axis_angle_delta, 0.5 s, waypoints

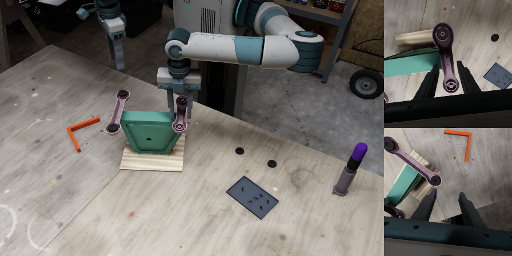R 541 -80 306, 0 0 -100, -50 -87 0, 55. L 559 187 206, -1 0 -100, -48 88 0, 44. Base. Camera 1268 665 976, -61 -37 -70, -53 85 0

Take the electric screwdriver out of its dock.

right position: 0.0 0.0 0.0
left position: 0.0 0.1 3.8; rotation: 0.92 -0.31 0.24 0.1
